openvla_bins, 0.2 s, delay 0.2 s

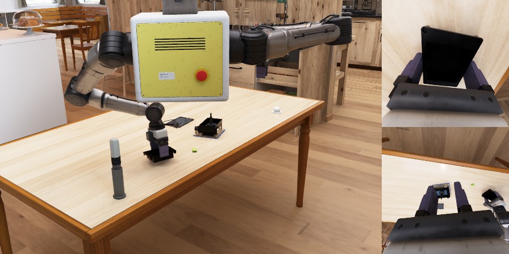R 315 -234 1770, 2 94 35, -36 33 -87, 36. L -135 103 1729, 8 95 29, 49 22 -84, 81. Base. Camera 733, -3 -94 -34

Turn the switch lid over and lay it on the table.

111 130 133 129 115 134 241 133 110 131 120 108 105 193 128 128 128
